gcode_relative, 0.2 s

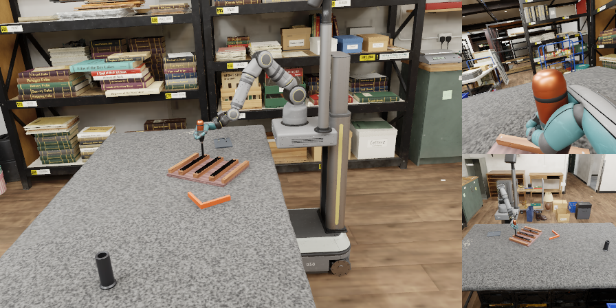R 574 249 143, 49 69 -53, 85 -53 9, 0, tips 12 27 101, 17 35 103, 4 36 101. Base. Camera 358 2042 743, 3 -93 -36, -100 -1 -6

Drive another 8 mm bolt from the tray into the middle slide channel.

G4 P0
